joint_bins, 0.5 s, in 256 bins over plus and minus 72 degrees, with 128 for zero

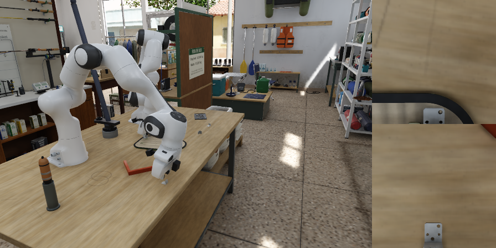R joints 5 36 -6 109 4 50 -4, 628 -371 48, -26 0 -96, -1 100 0, 34. L joints 17 20 35 154 5 18 53, 256 41 35, -26 -3 -97, -13 99 0, 20. Camera 1134 -1221 605, -40 86 -32, 91 42 -2

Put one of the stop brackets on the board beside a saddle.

128 128 128 128 128 128 128 109 128 128 127 128 128 128 128 113
